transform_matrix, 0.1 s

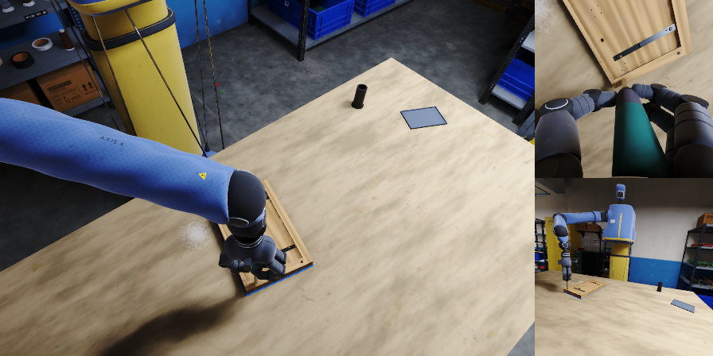R 829 -163 113, 2 3 -100, 68 73 4, 15, tips 0 -19 156, 15 19 159, -15 18 158. Base. Camera 1115 -348 954, -47 37 -80, 61 79 1
matrix: -0.734 0.679 0.024 0.829 0.679 0.733 0.031 -0.163 0.003 0.039 -0.999 0.113; gripper: 0.015; thumb: 0.000 -0.019 0.156; index: 0.015 0.019 0.159; middle: -0.015 0.018 0.158
base: 0.000 0.000 0.000

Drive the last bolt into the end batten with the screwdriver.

matrix: -0.733 0.680 0.022 0.829 0.680 0.732 0.031 -0.164 0.005 0.038 -0.999 0.110; gripper: 0.001; thumb: 0.000 -0.008 0.150; index: 0.015 0.008 0.154; middle: -0.015 0.008 0.152
